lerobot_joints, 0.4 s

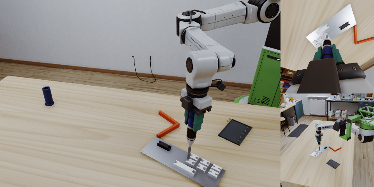R joints 27 84 -91 90 85 -88 73, 916 109 195, -1 1 -100, -19 -98 0, 33. Torso joints 431. Base. Camera 1478 479 721, -56 -64 -53, -75 66 0
{"j1.pos": 27.3, "j2.pos": 84.1, "j3.pos": -91.5, "j4.pos": 89.5, "j5.pos": 84.6, "j6.pos": -88.4, "j7.pos": 73.4, "grip.pos": 35, "t1.pos": 430.6, "forward.pos": 0.0, "left.pos": 0.0, "turn_left.pos": 0.0}

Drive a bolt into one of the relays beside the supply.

{"j1.pos": 27.4, "j2.pos": 84.0, "j3.pos": -91.7, "j4.pos": 89.8, "j5.pos": 84.1, "j6.pos": -88.3, "j7.pos": 73.7, "grip.pos": 16, "t1.pos": 430.6, "forward.pos": 0.0, "left.pos": 0.0, "turn_left.pos": 0.0}
